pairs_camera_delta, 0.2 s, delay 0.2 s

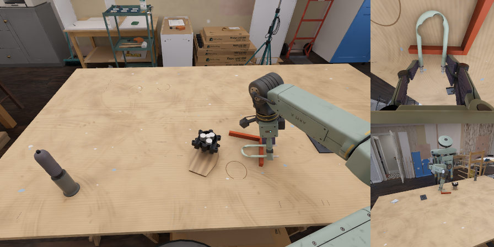R 298 87 646, 31 75 58, 26 -66 71, 61. Base. Camera 553, 0 -73 -68

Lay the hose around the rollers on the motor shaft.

position x=-1 y=-7 z=-7 rotation rx=+0.0 ry=+0.2 rz=+0.2 grip=-9 | base forward=+0 left=+0 turn_left=+0.0
